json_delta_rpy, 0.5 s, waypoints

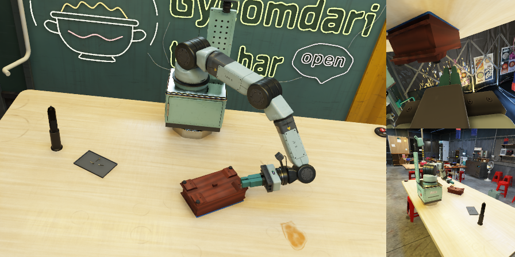R 454 201 876, 20 -97 -16, 98 20 0, 6. Camera 1511 -35 1917, -79 2 -61, -4 99 9

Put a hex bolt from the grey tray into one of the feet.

{"arm": {"position": {"x": -9.9, "y": -1.7, "z": -1.0}, "rotation": {"roll": 0.1, "pitch": 0.0, "yaw": 0.0}, "grip": 0.00}}
